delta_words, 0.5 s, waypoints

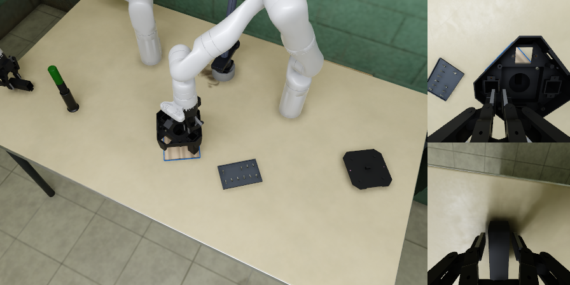R -836 1194 1028, 10 99 -4, 31 0 95, 46. L -83 1067 715, 1 100 -1, -77 1 64, 10. Camera 1987, 0 85 52, 100 -1 0

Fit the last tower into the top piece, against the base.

R up 2 close 46 L right 0
